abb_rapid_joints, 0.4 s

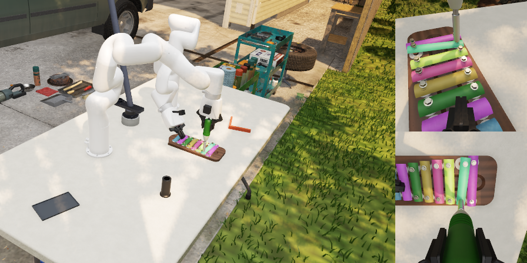R joints 7 13 29 110 -7 59 -53, 488 -43 183, 0 0 -100, 100 4 0, 35. L joints 40 11 24 152 -122 48 159, 331 -3 49, 78 -26 -56, -31 -95 1, 0. Camera 1058 -1475 1010, -35 80 -49, 88 46 12
T_ROB_R: MoveAbsJ [6.6,12.9,29.3,110.4,-7.2,58.8,-53.2], vmax, fine, tool0;
T_ROB_R: g_MoveTo 35.5;
T_ROB_L: MoveAbsJ [40.3,10.9,23.9,151.7,-121.7,47.7,158.7], vmax, fine, tool0;
T_ROB_L: g_MoveTo 0.0;

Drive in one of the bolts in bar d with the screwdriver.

T_ROB_R: MoveAbsJ [6.4,13.0,29.3,111.3,-7.0,57.7,-53.4], vmax, fine, tool0;
T_ROB_R: g_MoveTo 25.6;
T_ROB_L: MoveAbsJ [40.2,11.5,23.7,151.8,-121.9,47.6,158.7], vmax, fine, tool0;
T_ROB_L: g_MoveTo 0.7;
